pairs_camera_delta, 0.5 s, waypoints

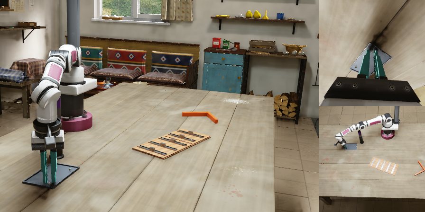R -301 198 1037, -8 92 38, -97 2 -25, 10. Camera 1242, 4 -97 -25

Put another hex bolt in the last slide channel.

position x=-1 y=+6 z=+2
